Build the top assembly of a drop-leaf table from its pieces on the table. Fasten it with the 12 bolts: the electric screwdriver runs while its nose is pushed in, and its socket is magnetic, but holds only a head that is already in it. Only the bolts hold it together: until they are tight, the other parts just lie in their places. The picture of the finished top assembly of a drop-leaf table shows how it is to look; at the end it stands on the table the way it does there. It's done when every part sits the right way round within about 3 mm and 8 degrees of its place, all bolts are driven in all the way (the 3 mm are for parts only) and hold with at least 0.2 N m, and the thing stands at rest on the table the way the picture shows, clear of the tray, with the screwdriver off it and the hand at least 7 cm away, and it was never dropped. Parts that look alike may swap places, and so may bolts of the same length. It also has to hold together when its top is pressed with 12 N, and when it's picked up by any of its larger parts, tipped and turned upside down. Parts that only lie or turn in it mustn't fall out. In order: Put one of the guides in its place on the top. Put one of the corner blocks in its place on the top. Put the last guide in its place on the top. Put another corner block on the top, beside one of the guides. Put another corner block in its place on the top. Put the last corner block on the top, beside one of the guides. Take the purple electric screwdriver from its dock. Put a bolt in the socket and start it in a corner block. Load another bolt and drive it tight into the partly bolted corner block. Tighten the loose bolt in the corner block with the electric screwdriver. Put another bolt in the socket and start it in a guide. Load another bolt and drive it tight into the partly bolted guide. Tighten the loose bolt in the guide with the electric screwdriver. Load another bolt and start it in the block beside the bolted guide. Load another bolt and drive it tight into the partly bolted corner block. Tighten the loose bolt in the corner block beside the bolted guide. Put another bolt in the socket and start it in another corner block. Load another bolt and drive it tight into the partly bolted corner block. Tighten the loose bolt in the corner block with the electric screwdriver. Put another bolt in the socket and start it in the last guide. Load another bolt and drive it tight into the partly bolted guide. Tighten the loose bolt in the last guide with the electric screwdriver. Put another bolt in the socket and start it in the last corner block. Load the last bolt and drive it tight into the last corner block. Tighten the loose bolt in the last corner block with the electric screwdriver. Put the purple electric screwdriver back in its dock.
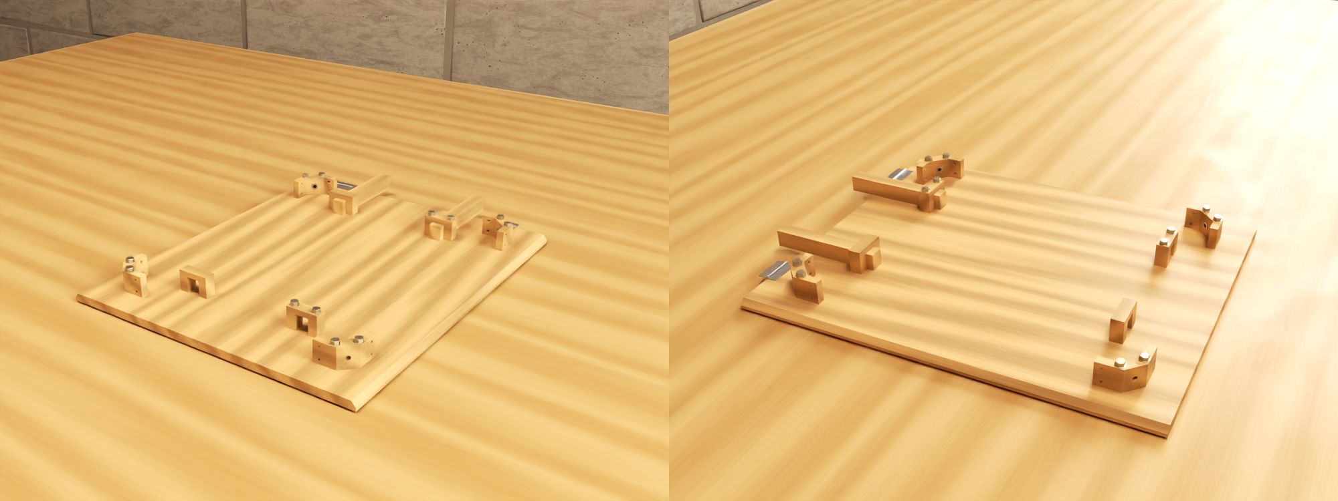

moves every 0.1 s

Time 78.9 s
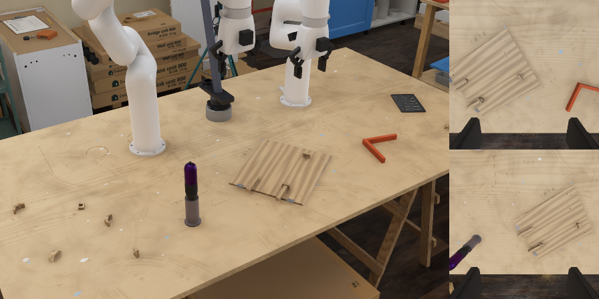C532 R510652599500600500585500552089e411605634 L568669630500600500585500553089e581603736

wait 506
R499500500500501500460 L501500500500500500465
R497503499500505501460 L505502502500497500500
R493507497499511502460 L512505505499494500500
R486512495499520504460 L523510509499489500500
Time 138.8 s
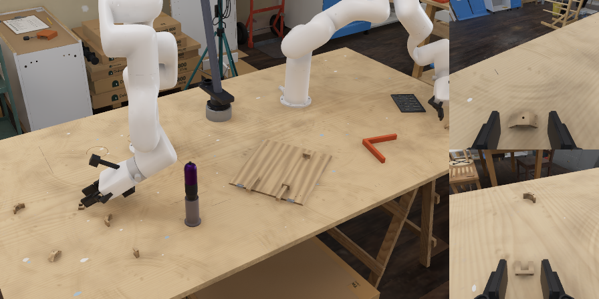C532 R399734558413548488486500599038e441609610 L710734674487548413401500514054e636640707

R493511499500500499500 L499511494
R495509499 L500509495
R497505499 L500506496
R499503501 L500503498
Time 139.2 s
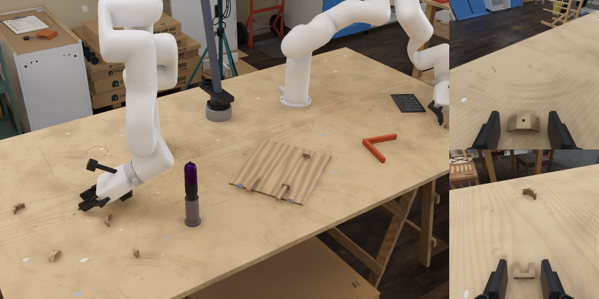C532 R397737557414549488486500599038e442610606 L710738673487549413401500514054e637642706

L500502499
R500501500
R500501500
R499501500 L500500500
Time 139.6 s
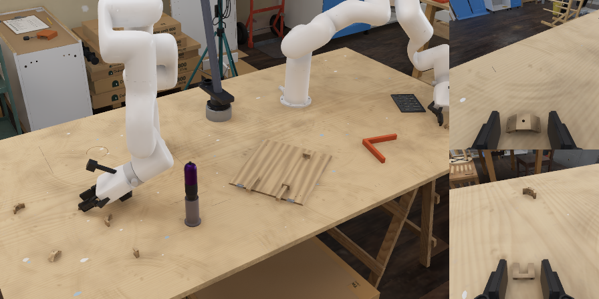C532 R397738557414549488486500599038e442611605 L710738672487549413401500514054e637642706

hold
hold
R500500500500500500462 L500500500500500500460
L500500500500500500460
L500500500500500500460
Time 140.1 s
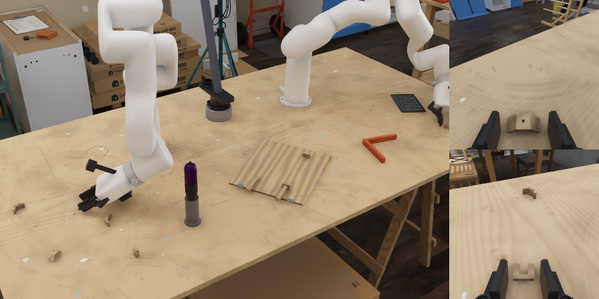C532 R397738557414549488486500599033e442611605 L710738672487549413401500514054e637642706

hold
L500500500500500500460
L500500500500500500460
hold
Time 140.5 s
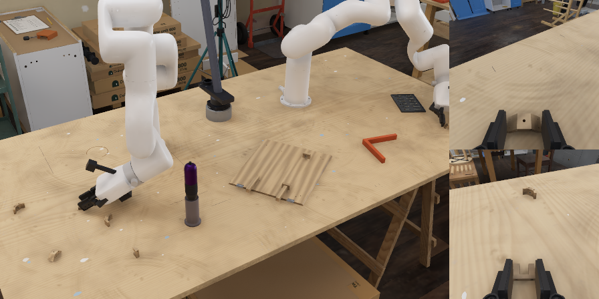C532 R397738557414549488486500599025e442611605 L710738672487549413401500514040e637642706

hold
hold
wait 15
L500499500
L500494500
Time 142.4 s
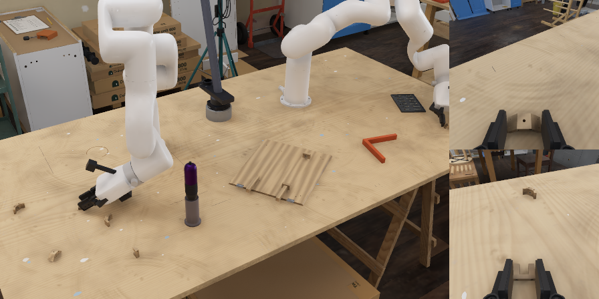C532 R397738557414549488486500599025e442611605 L710738672487549413401500514040e637642706

L499487499500500501500
L492480496502498504500
L481479492505497509500
L467480486509494514500
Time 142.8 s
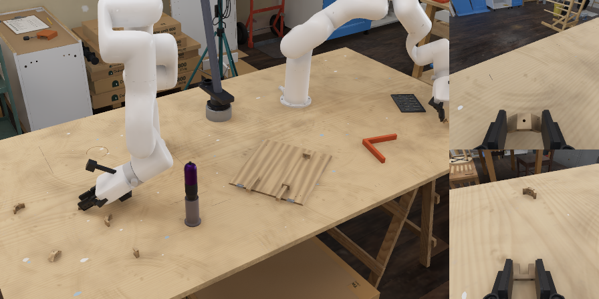C532 R397738557414549488486500599025e442611605 L706731670487550415401493511040e632635704

L457485483512492519500
L451488478513490521500
L451490478514489521500
L450491477515489521500
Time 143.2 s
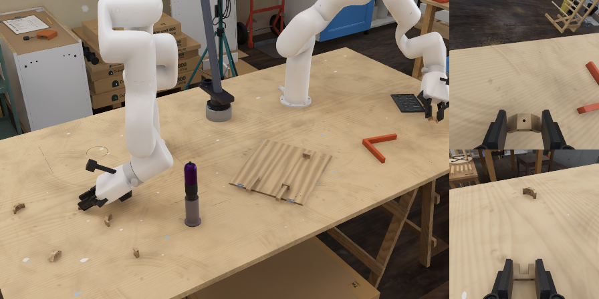C532 R397738557414549488486500599025e442610606 L688726663483560422406466494040e617621700

L449492475515488521500
L450495476515487520500
L450498477515487519500
L449499476516486519500
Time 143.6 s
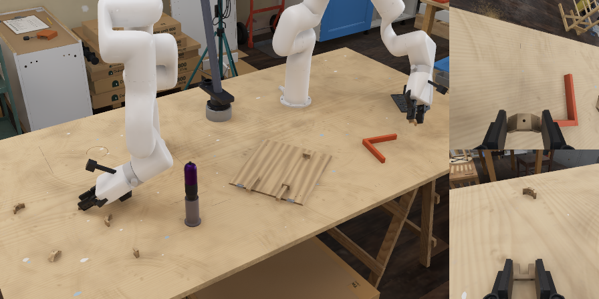C532 R397738557414549488486500599025e442611605 L667723654477570432423445469040e601611703

L449499477516486518500
L450499477516485517500
L451500477516485516500
L450501476517485516500
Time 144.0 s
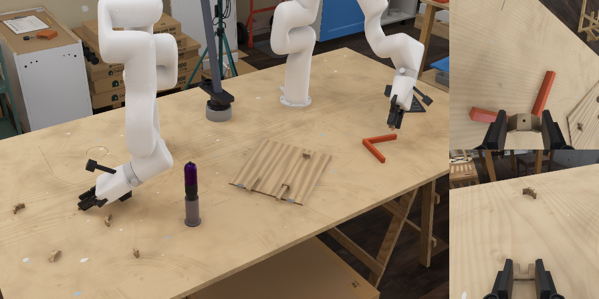C532 R397738557414549488486500599025e442611605 L646723644472578445448439441040e589606709

L451501479517484515500
L450501479517484514500
L451502479517483513500
L451503477517483513500
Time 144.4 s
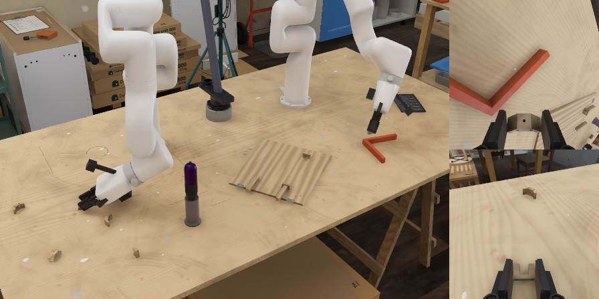C532 R397738557414549488486500599025e442611605 L625724636467584458476449417040e584604712

L452503478518483512500
L451504479518482512500
L452505480518482510500
L451507479518482510500
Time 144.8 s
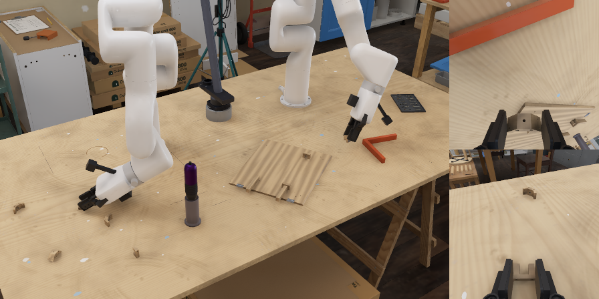C532 R397738557414549488486500599025e442611605 L605726627462588471506471404040e581604709

L451507477518483509500
L458509482516485507500
L467510485512488505500e490506480
L480512491508493504500
